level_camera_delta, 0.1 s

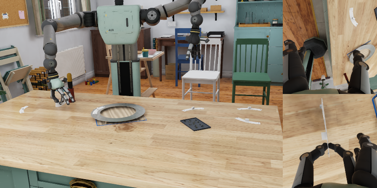R -501 557 1768, 15 99 -8, 89 -17 -42, 0, tips 0 -13 144, 23 78 145, 0 1 145, -23 78 145. L 301 356 1966, -15 98 -11, -46 -17 -87, 126, tips 0 76 145, 23 -95 135, 0 -74 147, -23 -95 135. Base. Camera 622, -1 28 96, 100 4 0

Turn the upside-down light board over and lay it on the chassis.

R500500500t500506498i500500500m500491496r500500500 L493520507503481509500t500500500i500496496r500496496 B500500500
